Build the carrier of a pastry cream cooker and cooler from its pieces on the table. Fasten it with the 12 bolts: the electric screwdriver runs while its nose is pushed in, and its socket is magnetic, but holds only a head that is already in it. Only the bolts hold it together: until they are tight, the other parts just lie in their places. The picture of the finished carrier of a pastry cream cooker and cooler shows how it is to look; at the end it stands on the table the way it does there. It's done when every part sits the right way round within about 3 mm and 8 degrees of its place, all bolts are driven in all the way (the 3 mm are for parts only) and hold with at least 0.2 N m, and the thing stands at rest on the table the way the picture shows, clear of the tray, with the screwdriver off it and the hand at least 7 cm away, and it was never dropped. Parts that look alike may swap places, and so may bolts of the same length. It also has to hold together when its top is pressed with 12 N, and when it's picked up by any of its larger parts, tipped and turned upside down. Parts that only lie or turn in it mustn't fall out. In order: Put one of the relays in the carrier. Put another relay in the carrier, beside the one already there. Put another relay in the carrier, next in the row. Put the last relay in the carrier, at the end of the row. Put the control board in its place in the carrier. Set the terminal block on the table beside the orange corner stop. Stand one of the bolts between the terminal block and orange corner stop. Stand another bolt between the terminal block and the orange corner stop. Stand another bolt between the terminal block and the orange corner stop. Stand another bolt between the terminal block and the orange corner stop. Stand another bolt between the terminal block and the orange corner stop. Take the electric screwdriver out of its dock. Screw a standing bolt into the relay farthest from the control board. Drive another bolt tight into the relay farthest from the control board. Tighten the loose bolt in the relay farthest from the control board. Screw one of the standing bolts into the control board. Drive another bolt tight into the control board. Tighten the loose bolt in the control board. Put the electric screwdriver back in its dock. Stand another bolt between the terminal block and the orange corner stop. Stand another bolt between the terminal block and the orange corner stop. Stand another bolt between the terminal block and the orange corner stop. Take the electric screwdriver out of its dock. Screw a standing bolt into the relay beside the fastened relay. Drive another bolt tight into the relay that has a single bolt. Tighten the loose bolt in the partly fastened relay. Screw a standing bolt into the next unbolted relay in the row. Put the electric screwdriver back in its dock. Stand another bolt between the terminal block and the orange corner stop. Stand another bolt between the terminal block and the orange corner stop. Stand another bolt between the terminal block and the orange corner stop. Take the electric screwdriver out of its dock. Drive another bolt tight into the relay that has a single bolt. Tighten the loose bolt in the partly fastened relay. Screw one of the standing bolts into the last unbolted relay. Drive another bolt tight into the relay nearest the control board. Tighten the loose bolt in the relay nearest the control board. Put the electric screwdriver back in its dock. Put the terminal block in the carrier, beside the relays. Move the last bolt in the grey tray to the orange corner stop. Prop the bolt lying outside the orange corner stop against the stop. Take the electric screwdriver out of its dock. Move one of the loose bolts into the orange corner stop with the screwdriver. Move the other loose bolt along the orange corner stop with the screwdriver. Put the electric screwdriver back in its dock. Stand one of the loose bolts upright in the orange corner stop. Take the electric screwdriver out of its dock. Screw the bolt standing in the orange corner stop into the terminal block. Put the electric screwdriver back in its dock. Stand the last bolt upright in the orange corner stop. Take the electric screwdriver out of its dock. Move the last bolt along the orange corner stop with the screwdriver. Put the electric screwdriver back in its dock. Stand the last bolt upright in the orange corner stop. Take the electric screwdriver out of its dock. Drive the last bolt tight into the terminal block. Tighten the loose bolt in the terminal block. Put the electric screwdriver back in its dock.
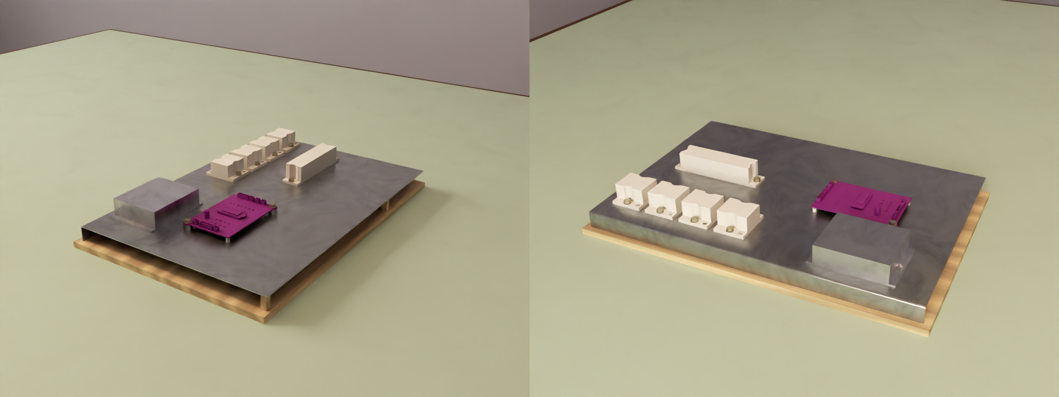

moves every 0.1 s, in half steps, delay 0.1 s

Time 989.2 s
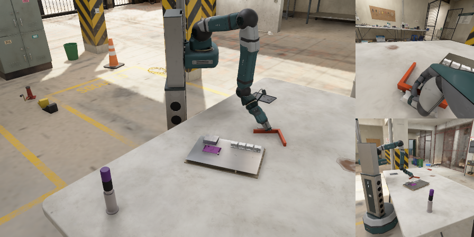C527 R612691582556583500497503400000t517539606i519551608m506544568e579561612

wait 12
Rt500501499i500498499
Rt500501500i500499500
Rt500498500i500502500
Rt500496500i499504500
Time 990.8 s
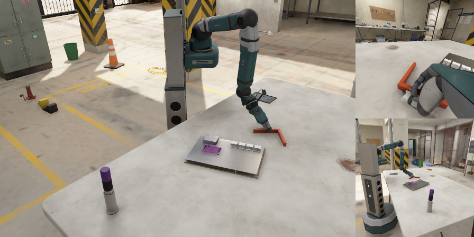C527 R612691582556583500497503400000t517539606i519551608m506544568e579561612

hold
Rt500499500i499505500m500500502
Rt500501500i500503500m500499503
Rm500499504
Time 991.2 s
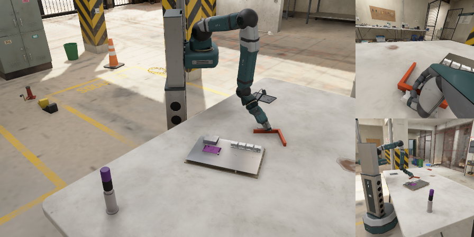C527 R612691582556583500497503400000t517535606i519556608m506544569e579561612

hold
Rm500500502
Rt500495501i499505500m500501502
hold
Rt500495500
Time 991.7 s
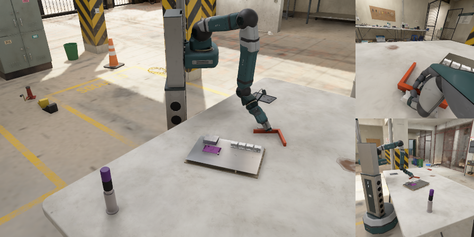C527 R612691582556583500497503400002t517535607i518559608m506543573e579561612

hold
hold
hold
R499496503
R498486507
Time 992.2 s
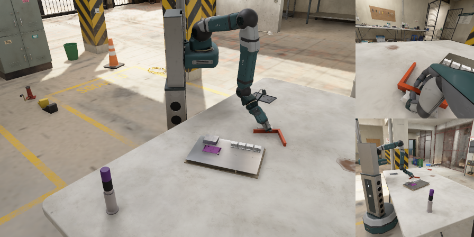C527 R612691582556583500497503400007t517531606i518562608m506544574e579560612

R494478515500498500500
R491476524
R490480527500498500500
R495490517
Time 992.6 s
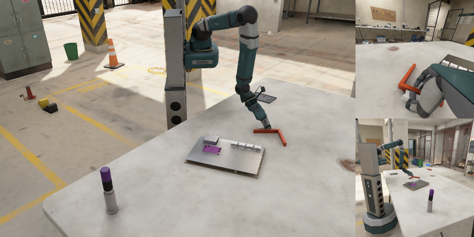C527 R611687585556583501497503400007t517531606i518562608m506544574e579557614

hold
R501500502
hold
hold
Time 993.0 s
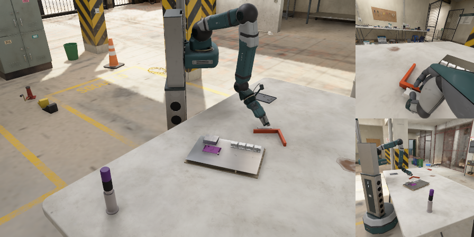C527 R610686588556583501498503400007t517531606i518562608m506544574e579555614

hold
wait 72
R506498504500492506500t500502499i500497499
R515492514498480518500t501507497i501493496m500500498
R526486521497468527500t502513494i503488493m500500497
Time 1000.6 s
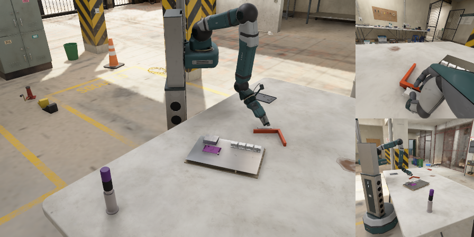C527 R611686588553585503502502400005t517532606i518561608m506544574e580553616

R533482529497460535500t502515493i503487493m500500497
R536482532499454539500t501510495i501491496m500500497
R538482536498450537500t499494503i498507505m500500503
R538482537498448537500
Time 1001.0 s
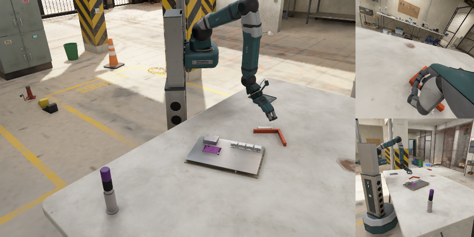C527 R616683594531594513528504404000t519541603i521552603m506544571e581546622

R539484539499446534500t500494503m500500502
R540486541499446532500t500497502m500500501
R540488543498446530500
R539492546500446530500
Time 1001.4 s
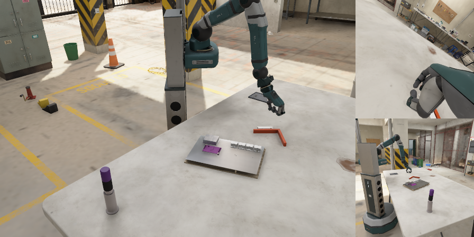C527 R623679603495599516565515426001t518535606i519559608m506544573e585539632

R538494548499444528500
R539496550500444525500
R537498553500444525500
R536500555500442525500
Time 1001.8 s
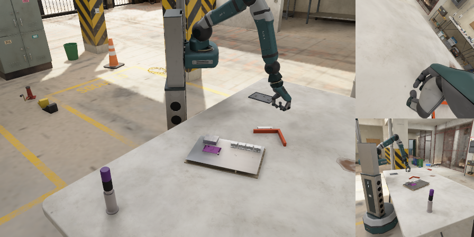C527 R629678612472596510584529454002t518535606i519559608m506544574e589538637

R534500556502442523500
R532500557502442523500
R529500558503442522500
R527500558503442520500
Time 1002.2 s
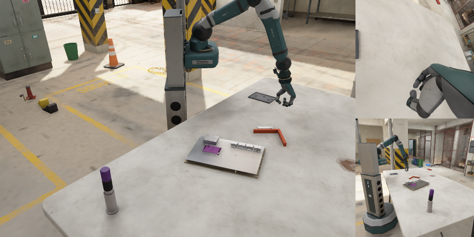C527 R636678624453588491588547498002t518535606i519559608m506544574e597542646

R526500557503442520500
R524502557505442520500
R522500558505442520500
R520498559507442519500
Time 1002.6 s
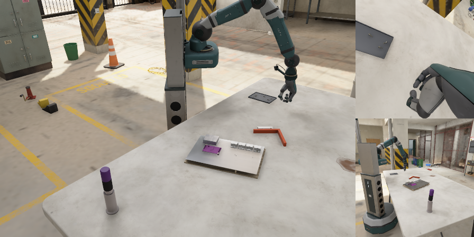C527 R642678636449581471572559537002t518535606i519559608m506544574e603545655

R518498559507442519500
R520500559508442518500
R520502557508442518500
R520500557511442519500
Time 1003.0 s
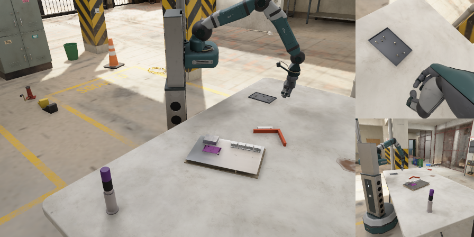C527 R646677648455576453540564566002t518535606i519559608m506544574e608551664

R515500556511444519500
R511502557511444519500
R512502559513444519500
R510500560515442520500
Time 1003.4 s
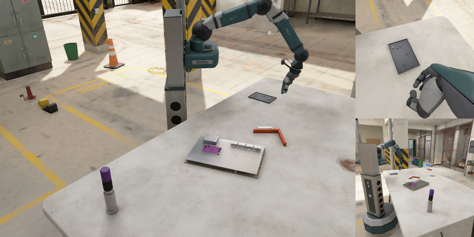C527 R650677661467575443498560580002t518535606i519559608m506544574e612557673

R510500558515444520500
R510500558515446520500
R506498559518444521500
R504496560519444523500
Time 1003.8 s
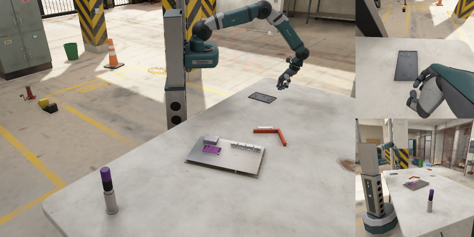C527 R653677674481578440455547576002t518535606i519559608m506544574e614564683

R501496559519446525500
R499496559521448524500
R498496560521448524500
R495496559521452524500
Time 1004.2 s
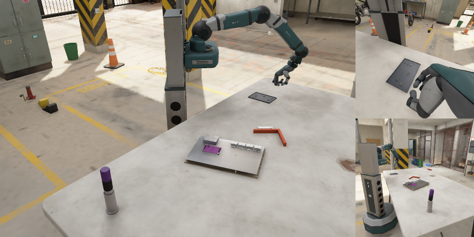C527 R653676686489584446424528559002t518535606i519559608m506544574e615570690

R496496554521456524500
R497498546518462521500
R497500533514474516500
R496500520508484510500
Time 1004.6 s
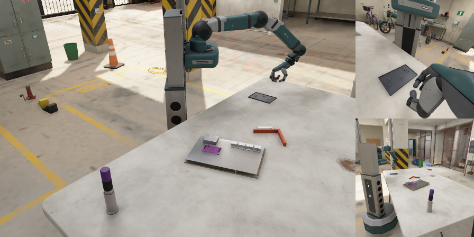C527 R652676699490590457405504530002t518535606i519559608m506544574e614580699

hold
hold
R501500497500500500500
hold
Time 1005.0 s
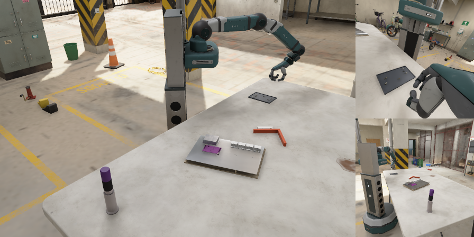C527 R652676701489590459403500525002t518535606i519559608m506544574e614581700

hold
hold
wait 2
R499500498 B498500496
R500500489500502500500 B495500488
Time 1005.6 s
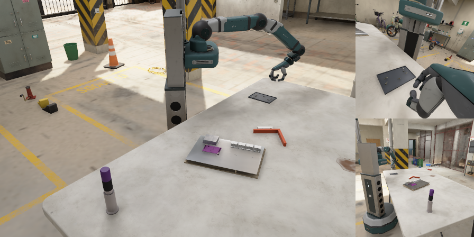C527 R652676701489591459403500526002t518535606i519559608m506544574e614581700

R504498475500506500500 B491500474
R504498458500510500500 B486501461
R504500447500512500500 B482501448
R502498447502510499500 B479501438
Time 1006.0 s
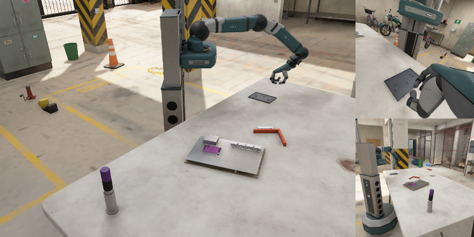C527 R648676682483590461408500540002t518535606i519559608m506544574e611581686

R500500452502510499500 B476502429
R496500457500510500500 B473503420
R494500460500510500500 B472503414
R492498469500508500500 B470503412
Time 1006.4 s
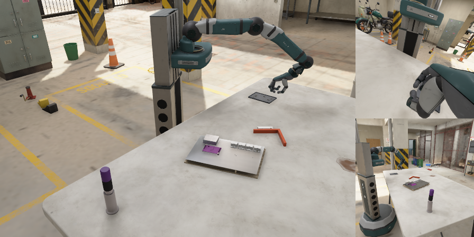C527 R633676646473591468423500564002t518535606i519559608m506544574e598580661

R496500484 B469504412
R498500494500502500500 B469504411
R500500500500500500500 B471504416
R506500511500498500500 B472504423
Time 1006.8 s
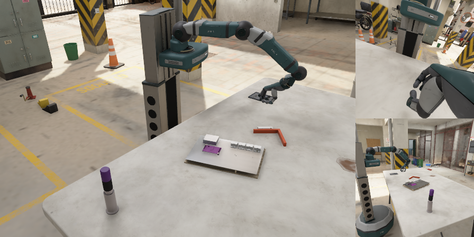C527 R610676621466591475440499580002t518535606i519559608m506544574e583580645

R512500520500496500500 B474504430
R515498526500494500500 B476503439
R520500528500492500500 B480503448
R522500532500492500500 B484503458
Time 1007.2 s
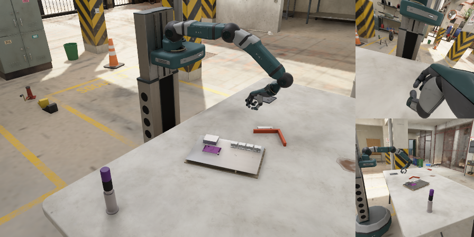C527 R588676608462591481455500589002t518535606i519559608m506544574e562581635

R527500533499492502500 B488502470
R531500536500490500500 B492502483
R532500540500488500500 B496502493
R528500535500490500500 B499502496
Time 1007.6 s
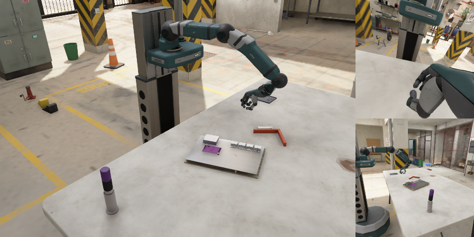C527 R585676610462591481455500589002t518535606i519559608m506544574e559581637

R517502521 B500502492
R500500500 B500502483
R488500483500504500500 B500502475
R482500477500506500500 B501502468
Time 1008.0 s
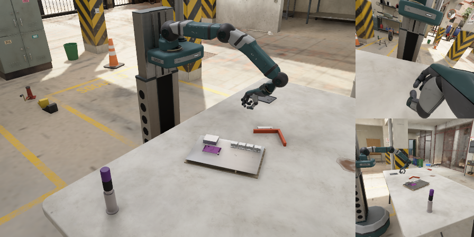C527 R583676608461590482457500590002t518535606i519559608m506544574e558581636

R480500476500506500500 B501502462
R481500478500506500500 B500502455
R480500480500506500500 B500502450
R478500483500506500500 B500502445
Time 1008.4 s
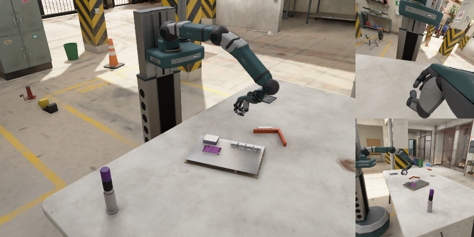C527 R566676591459591489474500596002t518535606i519559608m506544574e546581623

R481500485500504500500 B500502439
R483500486500504500500 B500502435
R482498489500504500500 B501502431
R483500492500504500500 B501502426
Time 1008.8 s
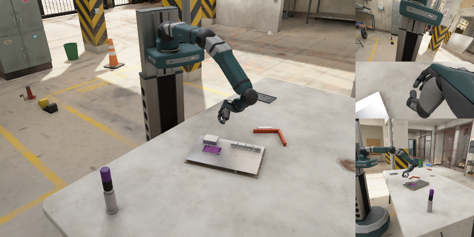C527 R539676574458591499497499600002t518535606i519559608m506544574e527581609

R485500491500504500500 B501502422
R484500494500504500500 B500502421
R488500497 B500502419
R492500499500502500500 B501502418
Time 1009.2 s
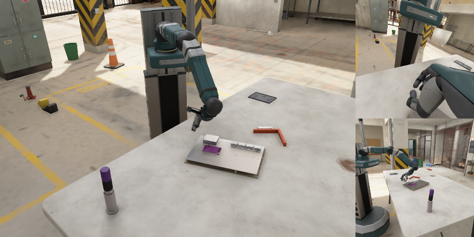C527 R504676562459591510523499597002t518535606i519559608m506544574e502581599

R494500499 B501502417
R494500499500502500500 B501502415
B501502416
R500498500 B501502417
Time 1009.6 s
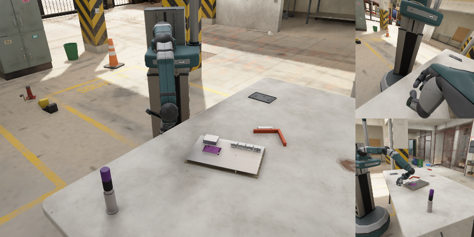C527 R473676560463591520545499589002t518535606i519559608m506544574e483581597

R504500498 B501502420
R509500500500498500500 B501502423
R512500500 B501502426
R512500496498498501500 B502502429
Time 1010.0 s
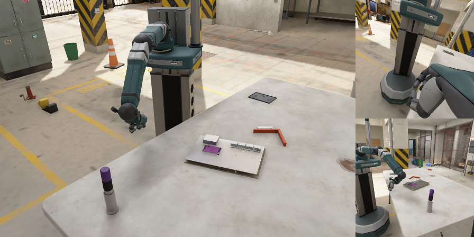C527 R437676566469591529567499574002t518535606i519559608m506544574e454581600

R513500494498496501500 B502503433
R516500494500496500500 B502503437
R517498495500496500500 B502503443
R520498494500496500500 B502503448
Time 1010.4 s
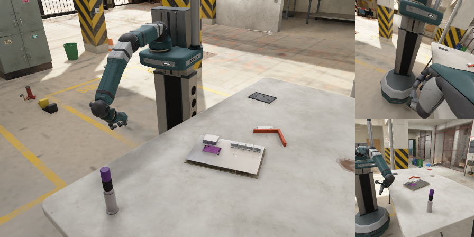C527 R416676575474591533578500562002t518535606i519559608m506544574e438581606

R519500490500496500500 B502503453
R520500491500494500500 B502503460
R521500488500494500500 B502503466
R524500487500494500500 B502503473
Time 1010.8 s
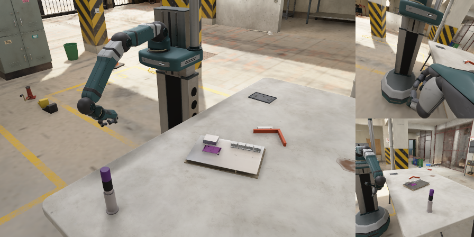C527 R406676581477591535583500555002t518535606i519559608m506544574e430581610

R524500485500494500500 B501503480
R524500484500494500500 B501503487
R526500485500494500500
R526500483500494500500 B498503499
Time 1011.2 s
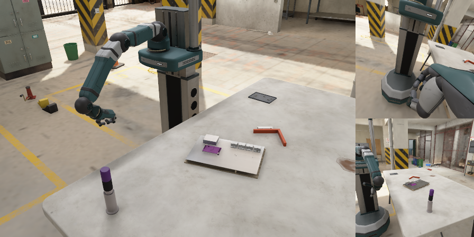C527 R406676580476591535583500556002t518535606i519559608m506544574e430581610

R522500487500494500500 B492503500
R512498495 B485503503
R511498497500498500500 B478503508
R513498494500496500500 B471503511
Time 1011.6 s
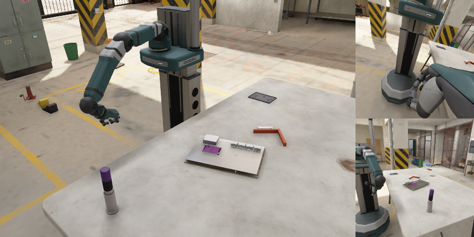C527 R411676584476590535583500556002t518535606i519559608m506544574e434581614

R513500494 B465502514
R512498495500498500500 B459501515
R509500496500498500500 B454501515
R503500499 B449501513
